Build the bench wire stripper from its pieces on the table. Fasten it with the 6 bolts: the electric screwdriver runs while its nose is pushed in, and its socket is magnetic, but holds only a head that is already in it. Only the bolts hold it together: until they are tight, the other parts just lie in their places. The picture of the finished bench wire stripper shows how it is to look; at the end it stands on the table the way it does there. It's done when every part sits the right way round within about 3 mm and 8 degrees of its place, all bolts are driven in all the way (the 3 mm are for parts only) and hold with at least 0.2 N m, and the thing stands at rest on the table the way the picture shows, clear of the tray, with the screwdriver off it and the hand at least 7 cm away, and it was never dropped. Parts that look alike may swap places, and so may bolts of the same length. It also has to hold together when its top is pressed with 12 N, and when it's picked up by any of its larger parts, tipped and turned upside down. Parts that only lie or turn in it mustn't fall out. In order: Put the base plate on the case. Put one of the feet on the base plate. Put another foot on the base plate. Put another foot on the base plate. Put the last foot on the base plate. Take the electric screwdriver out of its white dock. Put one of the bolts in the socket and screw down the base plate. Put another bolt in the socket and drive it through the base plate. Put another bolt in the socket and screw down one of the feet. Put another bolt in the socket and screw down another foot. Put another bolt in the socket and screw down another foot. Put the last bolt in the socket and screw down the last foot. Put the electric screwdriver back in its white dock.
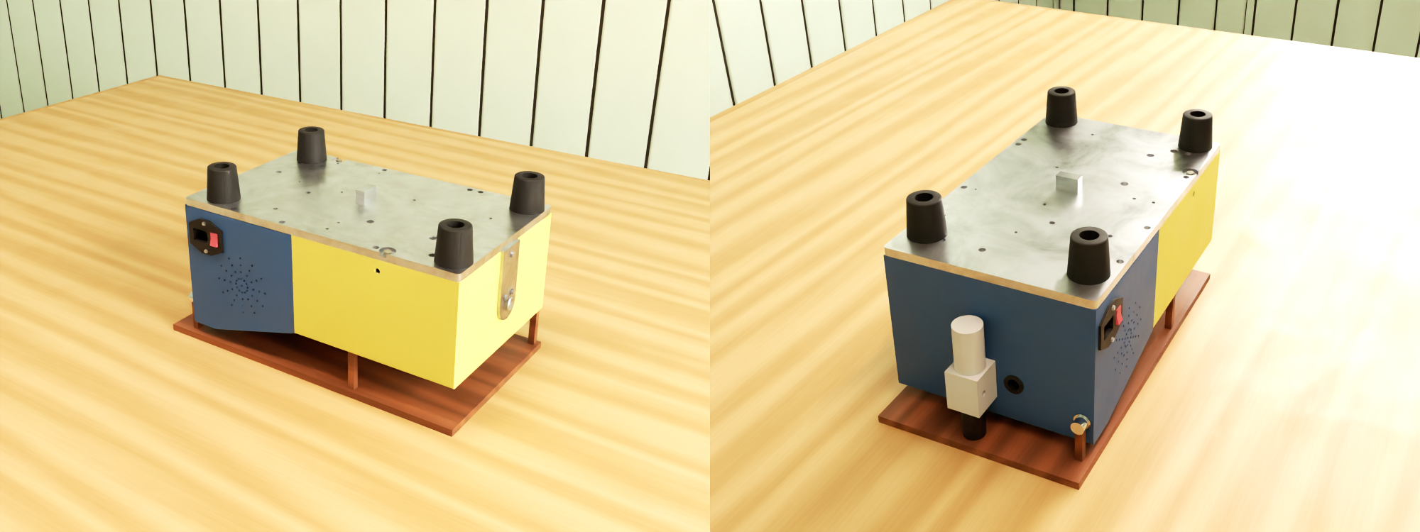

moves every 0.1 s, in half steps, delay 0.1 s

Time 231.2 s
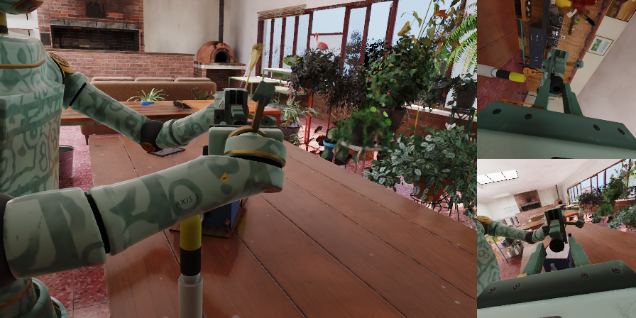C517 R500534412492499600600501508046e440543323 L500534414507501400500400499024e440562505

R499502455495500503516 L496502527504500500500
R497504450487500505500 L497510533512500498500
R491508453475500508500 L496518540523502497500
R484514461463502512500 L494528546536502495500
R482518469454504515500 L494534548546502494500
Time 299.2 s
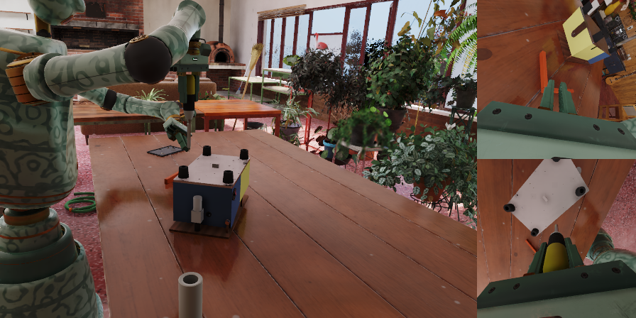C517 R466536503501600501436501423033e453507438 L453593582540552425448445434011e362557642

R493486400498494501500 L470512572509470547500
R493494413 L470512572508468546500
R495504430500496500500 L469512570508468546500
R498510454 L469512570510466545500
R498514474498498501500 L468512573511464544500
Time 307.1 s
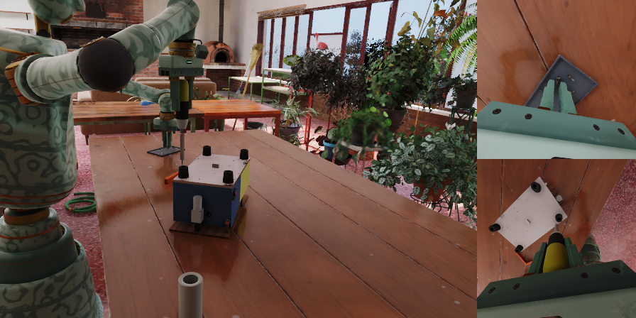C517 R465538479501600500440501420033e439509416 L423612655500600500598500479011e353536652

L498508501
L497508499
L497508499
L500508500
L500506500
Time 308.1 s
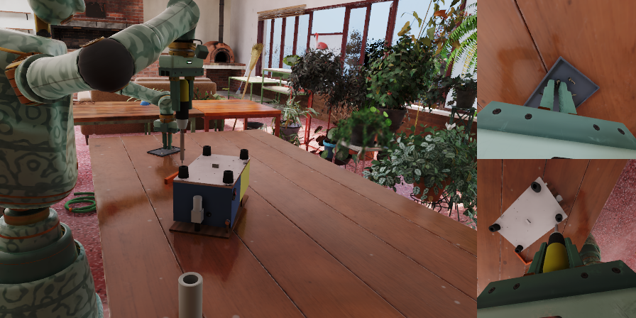C517 R465538479501600500440500420033e439509416 L423614655500600500598500481011e354537652

hold
hold
L499498498
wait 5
L498498501500500500489
hold
hold
hold
hold
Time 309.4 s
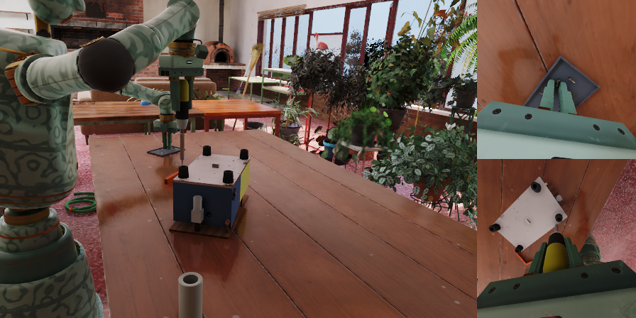C517 R465538479501600500440501420033e439509416 L423614655500600500598500481011e353537652

hold
hold
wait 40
R498498501
R496502502
R496506502
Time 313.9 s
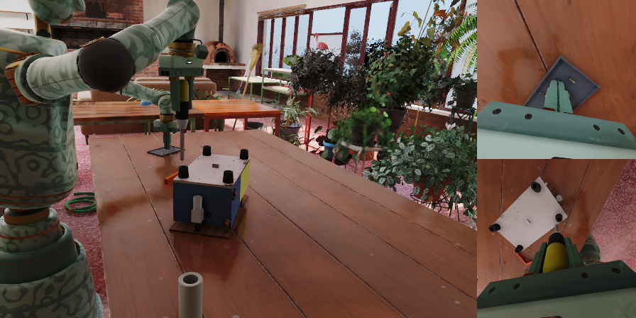C517 R465538479501600500440501420033e439509416 L423614655500600500598500481002e354537652

R496508502
R496508502
R496508502
R498508501
R500508500
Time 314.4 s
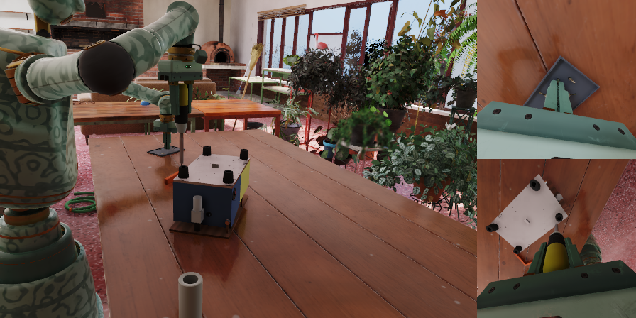C517 R464541479501600500440501420033e440510416 L423614655500600500598500481002e354537652

R500508500
R497510499
R497508499
R497504499
R498502501
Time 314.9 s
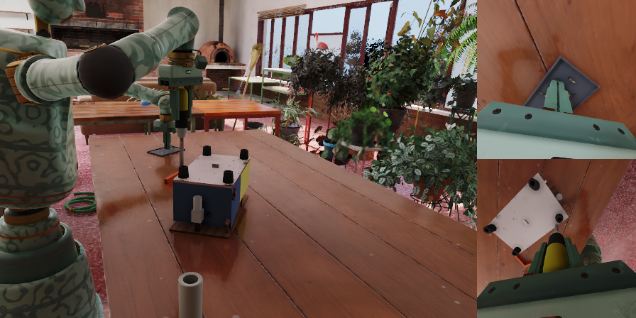C517 R464544479501600500440501420033e439512415 L423614655500600500598500481002e353537652

R500502500
R499502498
R497502499
R497502499
R498504501
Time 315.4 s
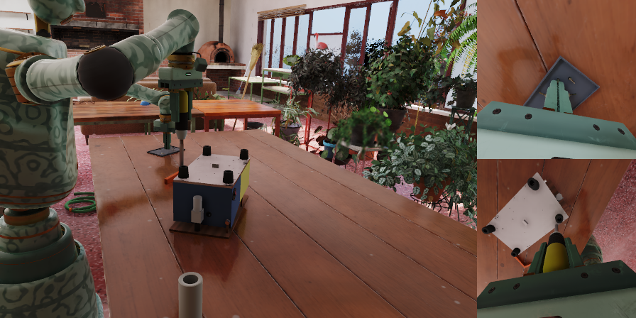C517 R464545479500600500440500420033e439512415 L423614655500600500598500481002e353537652

R498506501
R499506498
R499504498
hold
hold
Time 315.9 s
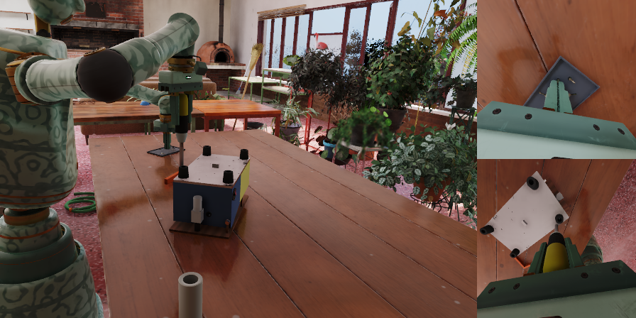C517 R464547479500600500440501420033e439513415 L423614655500600500598500481002e353537652

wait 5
R498500501
hold
R499500498
R499498498
hold
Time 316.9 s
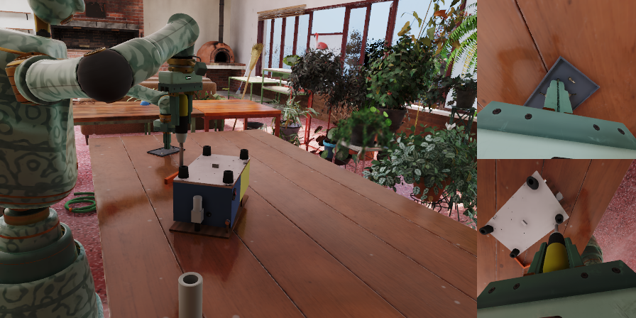C517 R464547479500600501440501420033e439513415 L423614655500600500598500481002e354537652

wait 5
R500502500
R500506500
R500508500
hold
R499506498
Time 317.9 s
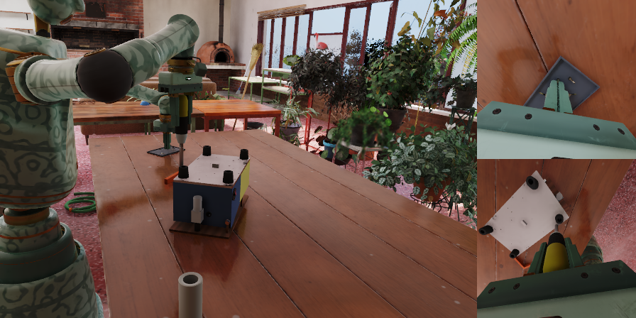C517 R464548479500600500440500420033e439514415 L423614655500600500598500481002e354537652

hold
R499508498
hold
R500506500
R500506500
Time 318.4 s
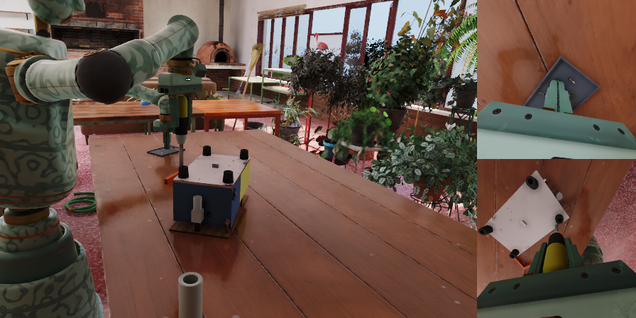C517 R464548479501600500440501420033e439514414 L423614655500600500598500481002e354537652

hold
R499508498
hold
hold
R500508500
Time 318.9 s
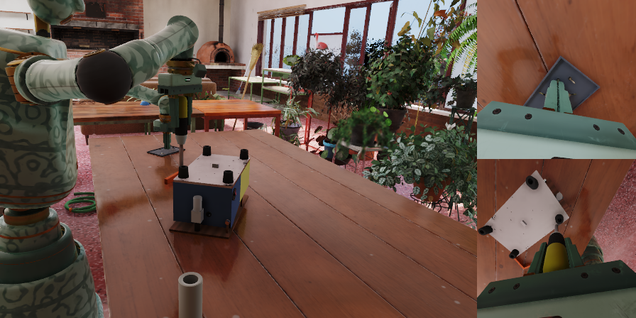C517 R464548479501600500440501420033e439514414 L423614655500600500598500481002e354537652

hold
hold
hold
hold
R499508498
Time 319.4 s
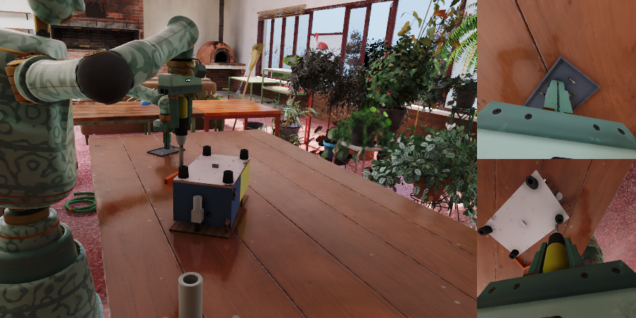C517 R464549480501600500440501420033e439514415 L423614655500600500598500481002e354537652

hold
hold
R502508499
hold
R500508500
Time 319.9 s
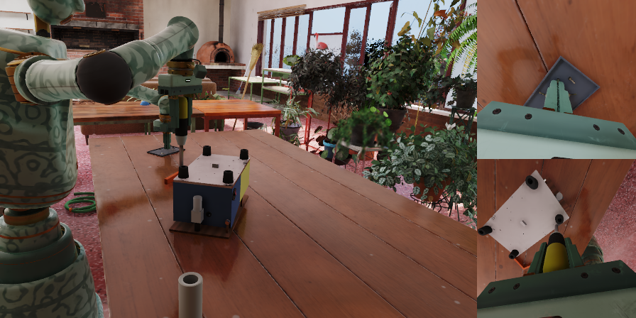C517 R464549479500600500440501420033e439514414 L423614655500600500598500481002e354537652

hold
R499508498
hold
hold
R500508500
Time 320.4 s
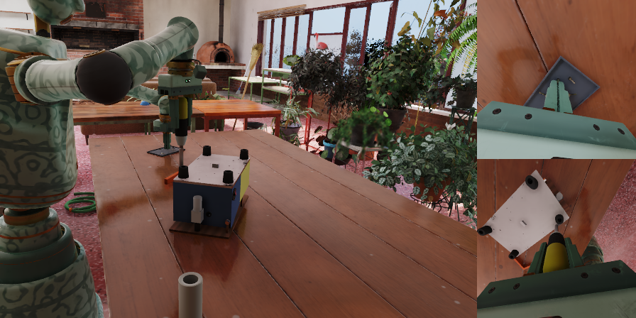C517 R464549479501600500440501420033e439514414 L423614655500600500598500481002e354537652

hold
hold
hold
R499508498
hold
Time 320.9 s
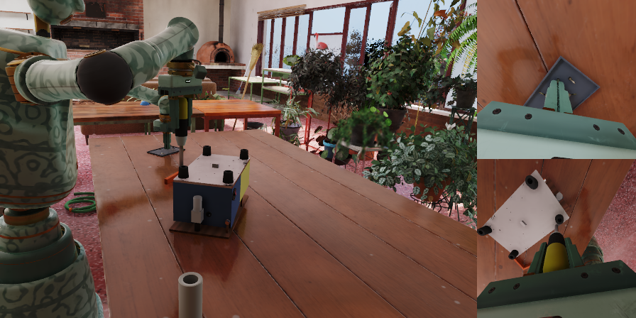C517 R464549480501600500440501420033e439514414 L423614655500600500598500481002e354537652

hold
R502508499
hold
R500508500
hold
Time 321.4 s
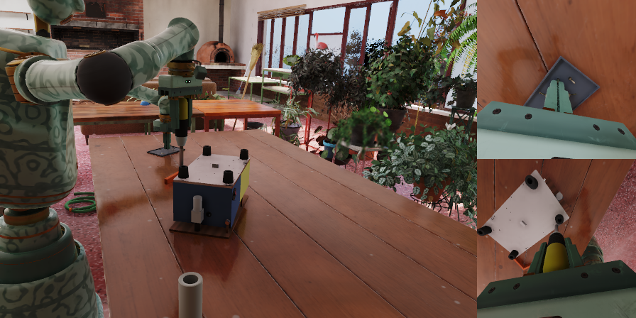C517 R464549480500600500440500420033e439514414 L423614655500600500598500481002e354537652

R499508498
hold
hold
hold
hold
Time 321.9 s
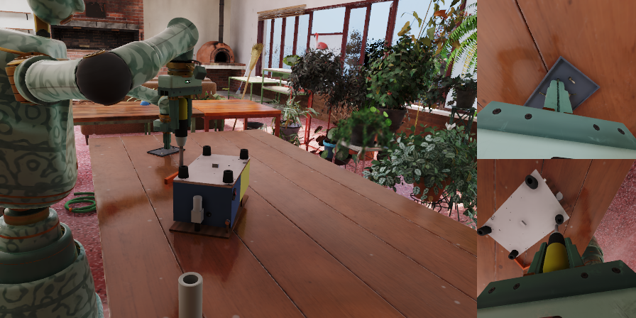C517 R464549479501600500440501420033e439514414 L423614655500600500598500481002e354537652

hold
hold
hold
hold
hold
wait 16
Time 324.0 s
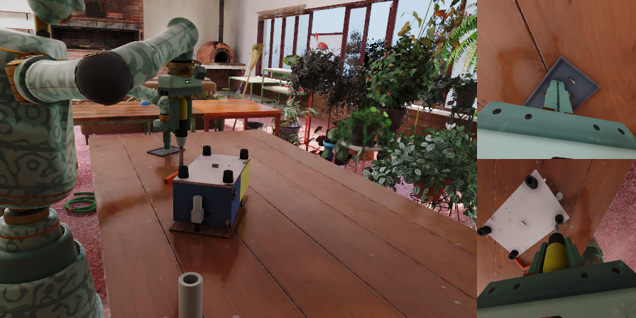C517 R464550479501600500440501420033e439515414 L423614655500600500598500481002e354537652

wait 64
L500496500
R500502500 L500488500
R502494499 L502478495499502498500
R501484497 L504470487496508497500
R499474498 L509468475491516496500
R500460500 L517468460486526491500
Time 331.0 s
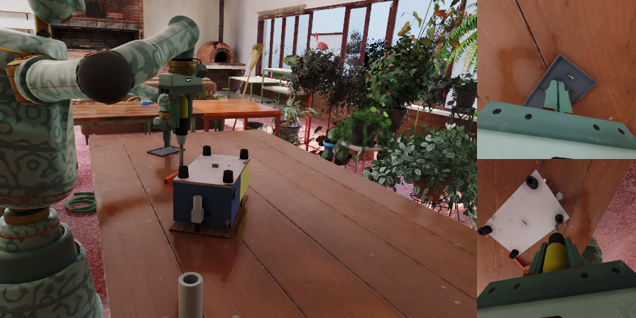C517 R464548479500600501440500420033e439513415 L424609654501600498597498477002e352535653

R498458505499494498500 L522474446483536489500
R499462516500486500500 L527482434480544483500
R500472531500476500500 L529486429479546482500
R502482546500464500500 L528488427480546479500
R501488558500452500500 L528488427481546476500
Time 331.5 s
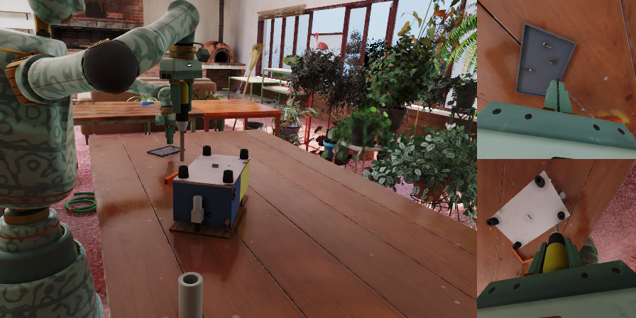C517 R464539483501600500448501415033e442509418 L429604640509598482584483449002e353535653

R501492567500444500500 L530488428481546472500
R501496572500442500500 L532486427483544471500
R499496572500442500500 L530486428484542470500
R501496572502442499500 L530486428485542467500
R501496572502440499500 L529488429486542464500
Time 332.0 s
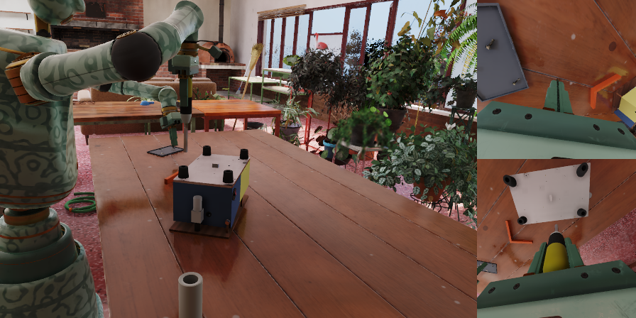C517 R465538500500600500494500400033e450505433 L437600621521590461551456426002e355539651

R501496572500440500500 L529486429486540464500
R501494572500442500500 L529486429488538463500
R501494572502442499500 L529484429489538461500
R501496572502440499500 L529482429490536458500
R502496573502440499500 L529482429489534456500
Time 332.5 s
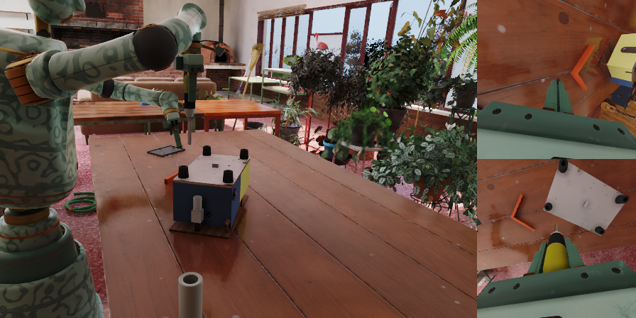C517 R465537519500600500546500411033e454500450 L445597602530576443504439421002e358546648

R502494573502440499500 L527484430490532455500
R503494571502442499500 L527484430492530454500
R501494572500442500500 L529484429494528454500
R500496570500442500500 L527484430493526452500
R502500564502444499500 L526484433495524451500
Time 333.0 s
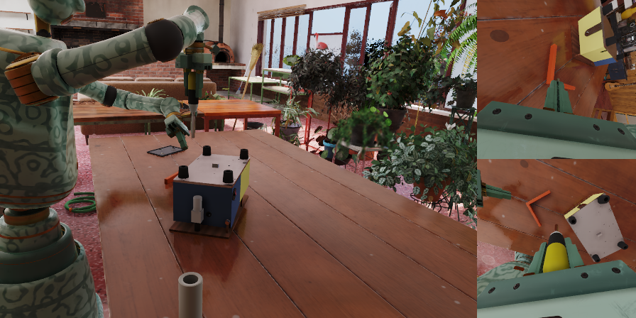C517 R466537538499600500585501448033e455496468 L453593584538557427457442431002e363554643

R502506555502454499500 L526482433494522449500
R501516542502466499500 L528480432496520448500
R500522527502478499500 L528482432496518448500
R499522512502488499500 L527482430497516447500
R499514503 L523484432496514448500
